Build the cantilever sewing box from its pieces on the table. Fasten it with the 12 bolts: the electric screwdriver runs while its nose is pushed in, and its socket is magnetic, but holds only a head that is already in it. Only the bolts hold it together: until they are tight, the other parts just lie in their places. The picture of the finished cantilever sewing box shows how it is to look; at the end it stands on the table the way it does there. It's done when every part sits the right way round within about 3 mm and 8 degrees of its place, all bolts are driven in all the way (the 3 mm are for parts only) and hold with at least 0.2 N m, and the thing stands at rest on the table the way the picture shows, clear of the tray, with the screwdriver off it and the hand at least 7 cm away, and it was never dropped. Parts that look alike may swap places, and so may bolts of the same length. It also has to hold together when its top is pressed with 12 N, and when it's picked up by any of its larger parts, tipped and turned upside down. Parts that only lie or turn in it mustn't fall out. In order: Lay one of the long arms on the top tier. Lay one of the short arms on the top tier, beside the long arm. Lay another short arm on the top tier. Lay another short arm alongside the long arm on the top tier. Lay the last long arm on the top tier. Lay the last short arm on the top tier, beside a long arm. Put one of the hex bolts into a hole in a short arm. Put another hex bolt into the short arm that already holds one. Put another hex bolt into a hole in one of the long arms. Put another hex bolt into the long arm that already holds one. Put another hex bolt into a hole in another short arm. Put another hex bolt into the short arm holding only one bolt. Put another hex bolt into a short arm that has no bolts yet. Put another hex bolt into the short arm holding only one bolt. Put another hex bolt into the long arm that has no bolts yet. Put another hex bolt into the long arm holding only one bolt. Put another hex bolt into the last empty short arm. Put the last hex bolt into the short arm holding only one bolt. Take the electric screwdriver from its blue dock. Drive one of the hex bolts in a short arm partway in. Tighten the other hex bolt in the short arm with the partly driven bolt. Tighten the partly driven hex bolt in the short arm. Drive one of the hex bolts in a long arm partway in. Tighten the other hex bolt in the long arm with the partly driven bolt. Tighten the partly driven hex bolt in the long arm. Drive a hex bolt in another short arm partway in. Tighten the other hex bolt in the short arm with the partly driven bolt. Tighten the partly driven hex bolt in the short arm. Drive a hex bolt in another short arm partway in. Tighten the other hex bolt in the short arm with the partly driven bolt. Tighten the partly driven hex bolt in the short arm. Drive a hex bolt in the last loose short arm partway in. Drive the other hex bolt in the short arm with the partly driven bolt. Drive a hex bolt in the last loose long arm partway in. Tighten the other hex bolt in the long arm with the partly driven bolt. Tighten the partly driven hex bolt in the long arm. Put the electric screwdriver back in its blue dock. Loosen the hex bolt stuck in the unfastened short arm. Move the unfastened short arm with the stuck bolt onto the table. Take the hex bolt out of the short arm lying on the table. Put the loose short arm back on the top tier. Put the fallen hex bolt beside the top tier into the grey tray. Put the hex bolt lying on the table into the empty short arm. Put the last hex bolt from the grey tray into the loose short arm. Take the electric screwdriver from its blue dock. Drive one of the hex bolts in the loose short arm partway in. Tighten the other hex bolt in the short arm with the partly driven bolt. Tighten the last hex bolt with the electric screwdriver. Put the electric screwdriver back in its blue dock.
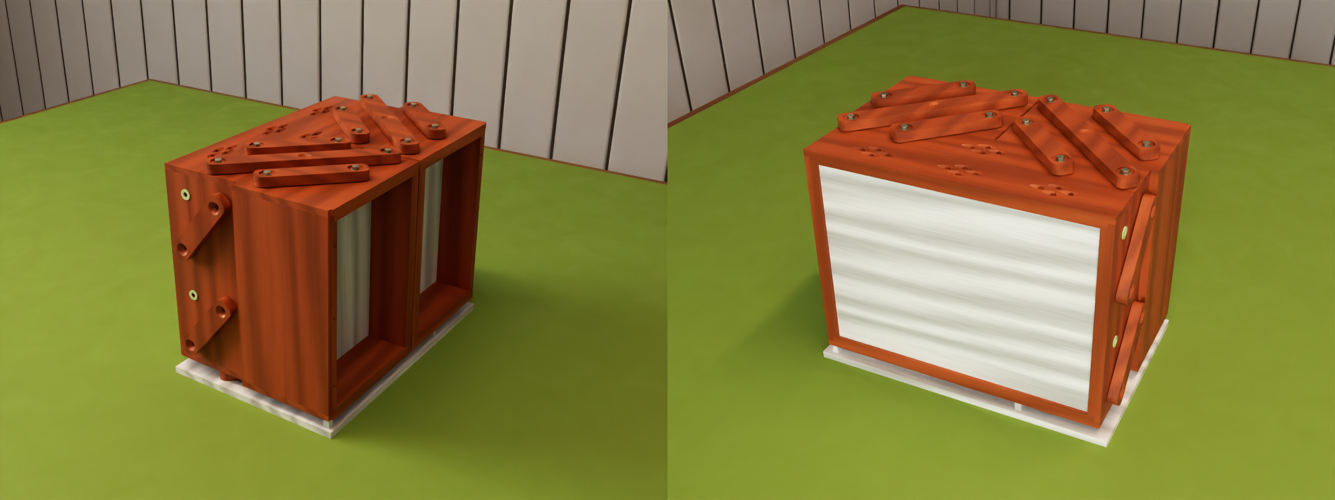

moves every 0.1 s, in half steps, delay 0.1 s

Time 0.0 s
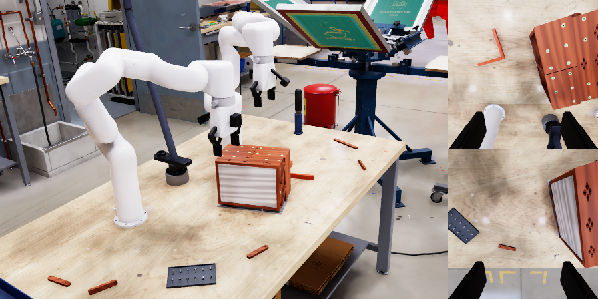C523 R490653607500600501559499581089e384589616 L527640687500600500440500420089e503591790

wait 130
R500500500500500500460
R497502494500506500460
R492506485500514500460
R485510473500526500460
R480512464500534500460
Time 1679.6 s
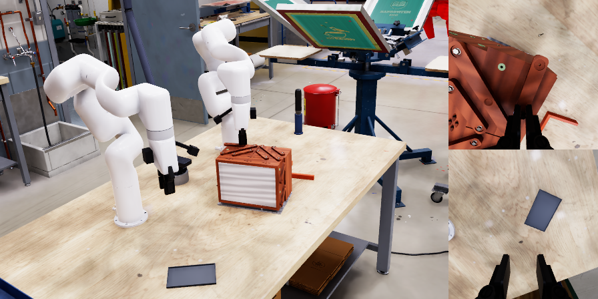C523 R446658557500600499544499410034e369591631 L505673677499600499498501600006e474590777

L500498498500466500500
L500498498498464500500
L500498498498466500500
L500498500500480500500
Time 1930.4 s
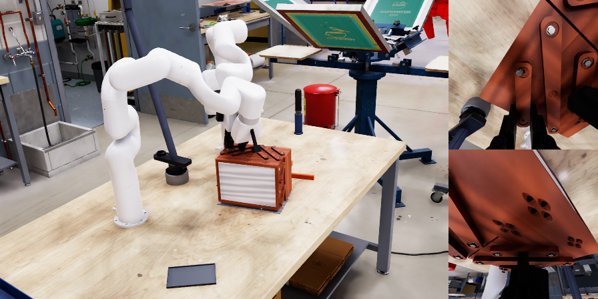C523 R502672659480587545409500460000e412588631 L491673672486599497523500403017e488588778

hold
hold
hold
hold
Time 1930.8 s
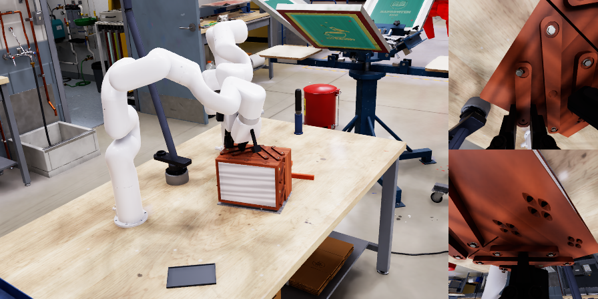C523 R502672659480587545409500459000e412588631 L491673672486599497523500403017e488588778

hold
hold
hold
hold
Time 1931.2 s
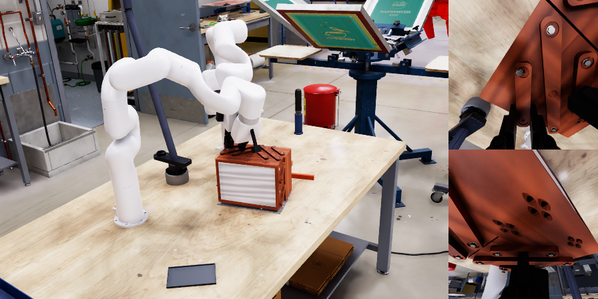C523 R502672659480587545409500459000e412588631 L491673672486599497523500403017e488588778

hold
hold
hold
hold
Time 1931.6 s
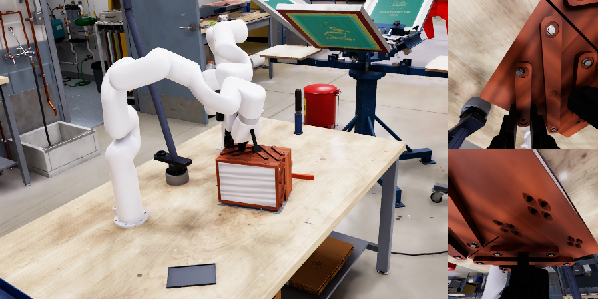C523 R502672659480587545409501459000e412588631 L491673672486599497523500403017e488588778

hold
hold
hold
hold
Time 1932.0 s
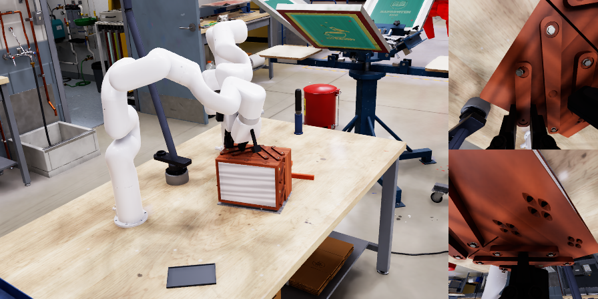C523 R502672659480587545409500459000e412588631 L491673672486599497523500403017e488588778

hold
hold
L500494500500500502500
L500492500498500504500
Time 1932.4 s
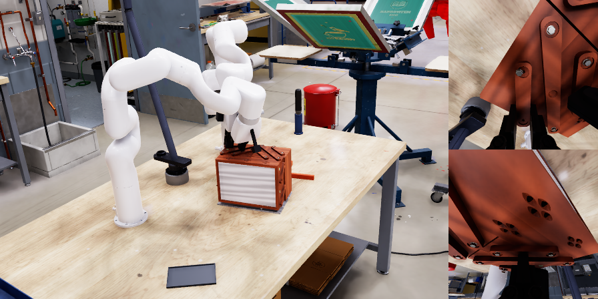C523 R502672659480587545409500459000e412588631 L491673672486599497523500403017e488588778

hold
L500492502498500504500
hold
L500492500500500502500
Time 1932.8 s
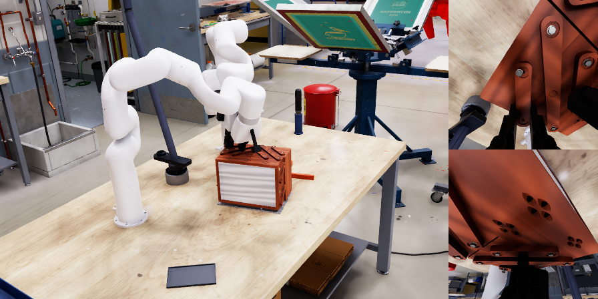C523 R502672659480587545409501459000e412588631 L491673672483599496523500403017e489588778

hold
hold
hold
hold
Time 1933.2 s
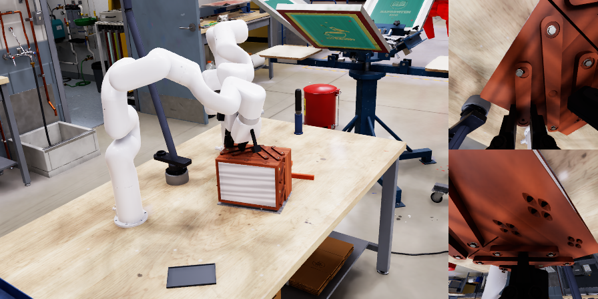C523 R502672659480587545409501459000e412588631 L491673672483598496523500403017e489588778

hold
hold
hold
hold
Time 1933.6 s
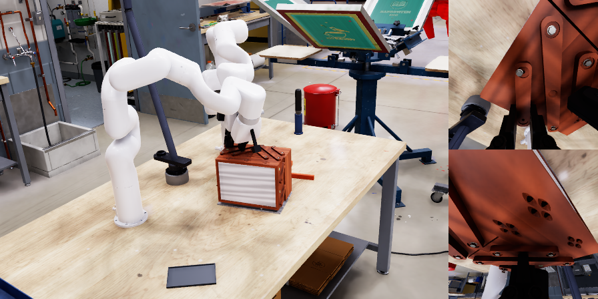C523 R502672659480587545409500459000e412588631 L491673672483599496523500403017e489588778

hold
hold
hold
hold
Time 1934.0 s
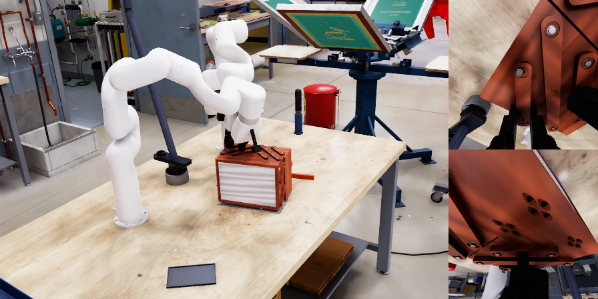C523 R502672659480587545409500459000e412588631 L491673672483598496523500403017e489588778

hold
hold
hold
hold
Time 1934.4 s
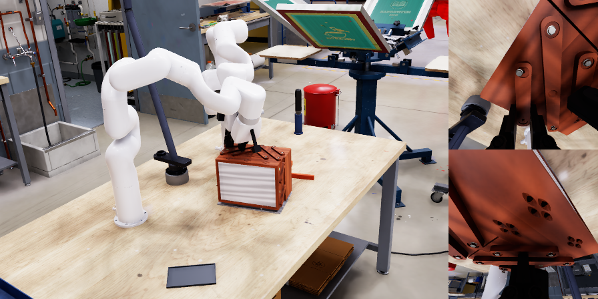C523 R502672659480587545409500459000e412588631 L491673672483599496523500403017e489588778

hold
hold
hold
hold
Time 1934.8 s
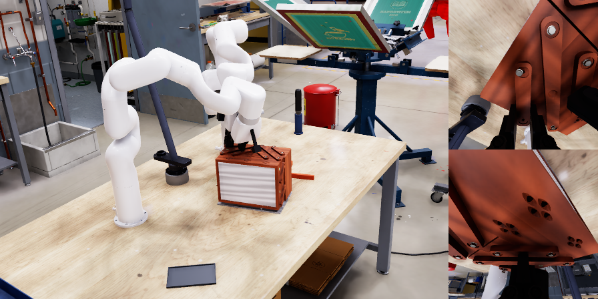C523 R502672659480587545409500459000e412588631 L491673672483598496523500403017e489588778

hold
hold
hold
L500492500500500502500
L500492500500500504500
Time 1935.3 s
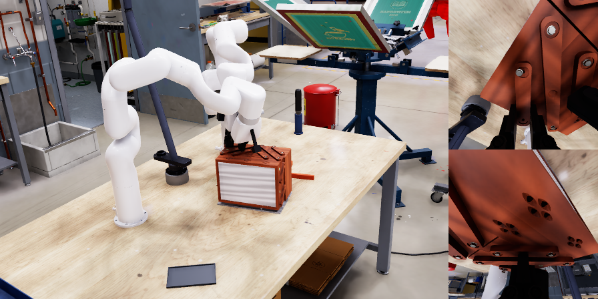C523 R502672659480587545409501459000e412588631 L491673672483599496523500403017e489588778

L500492500498500504500
L500492500498500504500
hold
L502490500500500504500
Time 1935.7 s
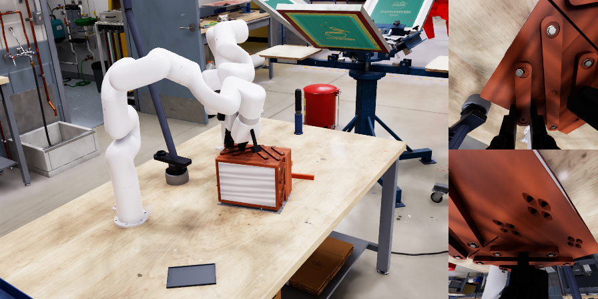C523 R502672659480587545409501459000e412588631 L491673672482598496523500403017e489588778

hold
hold
hold
hold
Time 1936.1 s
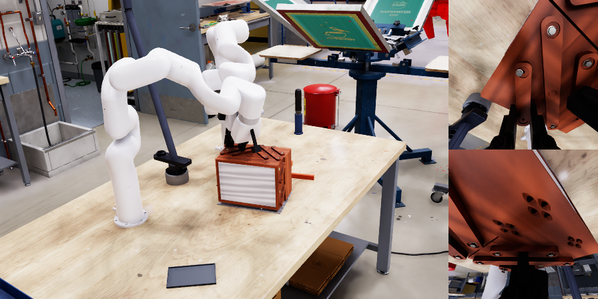C523 R502672659480587545409500459000e412588631 L491672672480598496523501403017e489588778

hold
hold
hold
L500494502
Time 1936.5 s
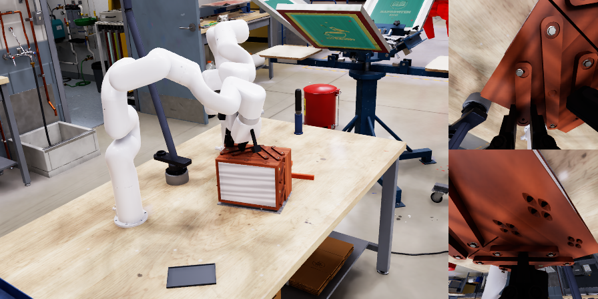C523 R502672659480587545409501459000e412588631 L491672672480598496523501403017e489588778

hold
hold
hold
hold
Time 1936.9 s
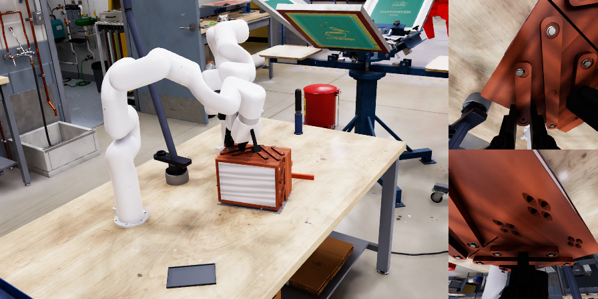C523 R502672659480587545409501460000e412588631 L491672672480598496523500403017e489588778

hold
hold
hold
hold
hold
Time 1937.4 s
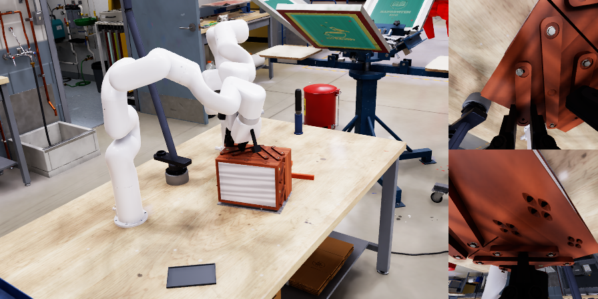C523 R502672659480587545409501460000e412588631 L491672672480598496523500403017e489588778

hold
hold
hold
hold
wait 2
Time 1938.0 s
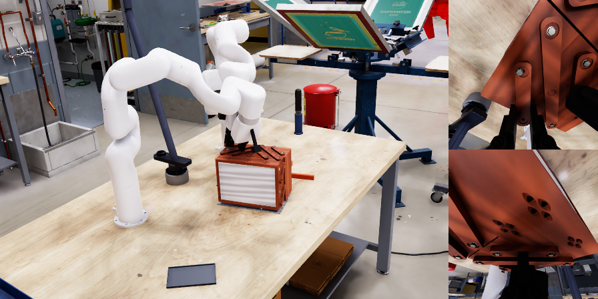C523 R502672659480587545409501460000e412588631 L491672672480598495523500403017e489588779

hold
L500496502500502502500
L500494502
L500494502498500504500
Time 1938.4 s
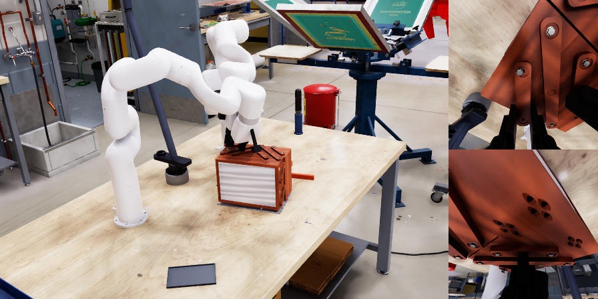C523 R502672659480587545409500460000e412588631 L491672672480598496523500403017e489588779

hold
L500494502500500504500
hold
L500496500500500502500
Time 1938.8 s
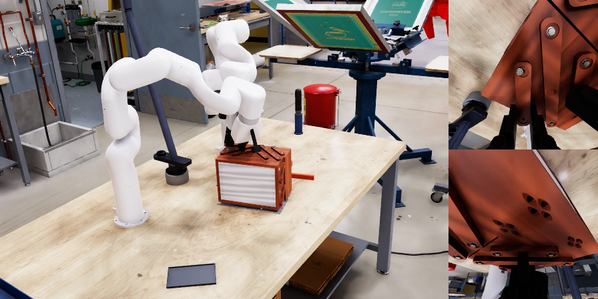C523 R502672659480587545409501460000e412588631 L491671672478597495523500403017e489588779

hold
hold
hold
hold
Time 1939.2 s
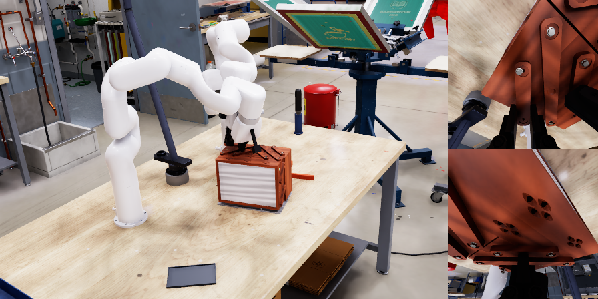C523 R502672659480587545409500460000e412588631 L491671672478597495524500403017e489588779

hold
hold
hold
hold
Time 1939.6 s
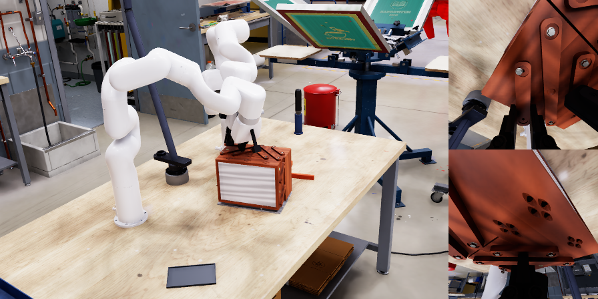C523 R502672659480587545409501460000e412588631 L491671672477597495524500403017e489588779

hold
hold
hold
hold
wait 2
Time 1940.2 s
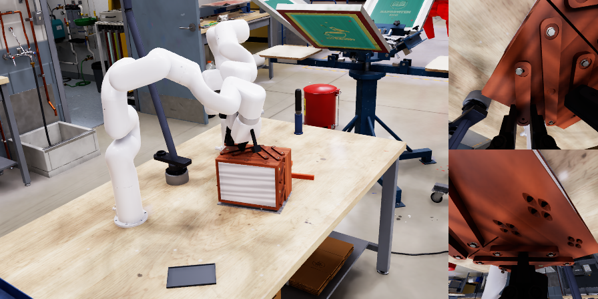C523 R502672659480587545409501460000e412588631 L491671672477597495524500403017e489588779

hold
hold
hold
hold
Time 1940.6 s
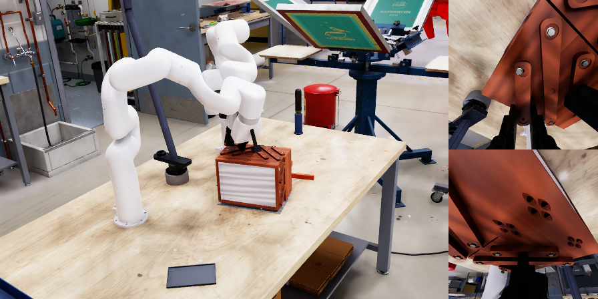C523 R502672659480587545409501459000e412588631 L492671672477597495524500403017e489588779

hold
hold
hold
hold
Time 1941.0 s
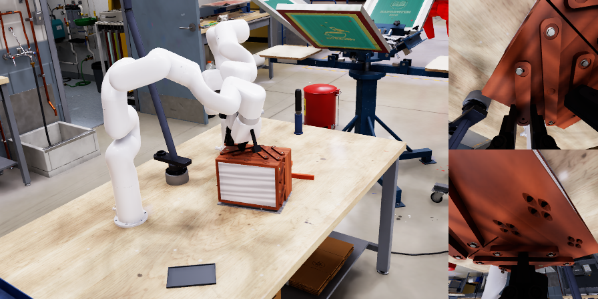C523 R502672659480587545409501459000e412588631 L492671672477597495524500403017e489588779

hold
L498498502500502502500
hold
L500498502500502504500
hold
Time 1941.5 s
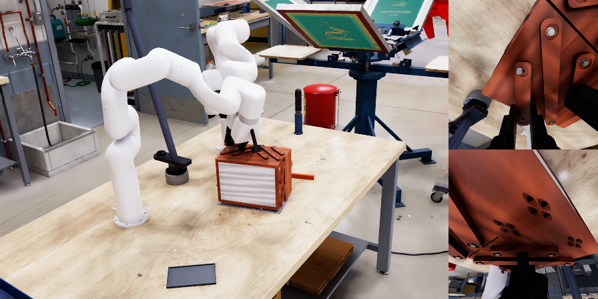C523 R502672659480587545409501459000e412588631 L492671672477597494523500403017e489588779

L500498500500500504500
hold
hold
hold
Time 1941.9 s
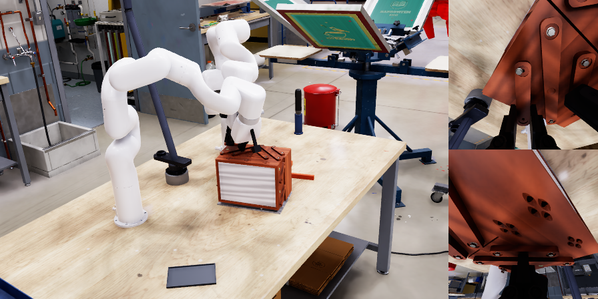C523 R502672659480587545409501459000e412588631 L492671672475597495523500403017e489588779

hold
hold
hold
hold
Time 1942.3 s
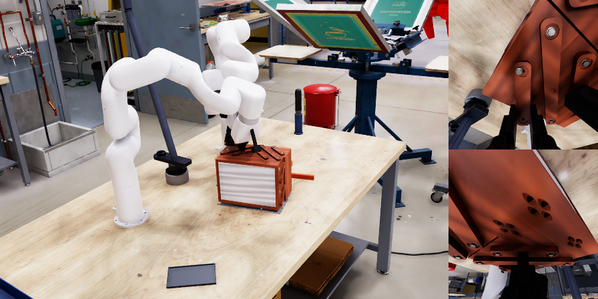C523 R502672659480587545409501459000e412588631 L492671672475597495523501403017e489588779

hold
hold
hold
hold
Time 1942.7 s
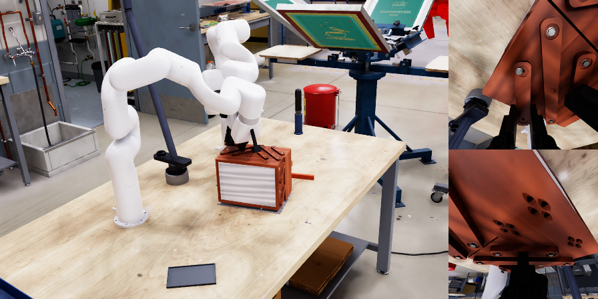C523 R502672659480587545409501459000e412588631 L492671672475597495523501403017e489588779

hold
hold
hold
hold
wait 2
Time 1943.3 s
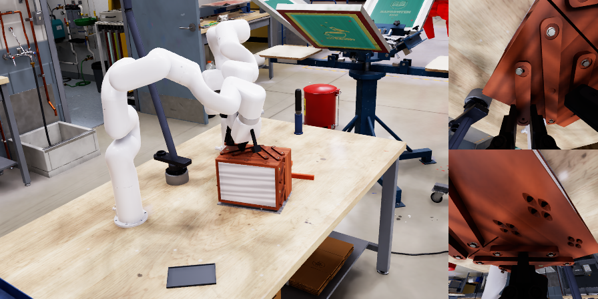C523 R502672659480587545409500459000e412588631 L492671672475597495523501403017e489588779

hold
hold
hold
hold
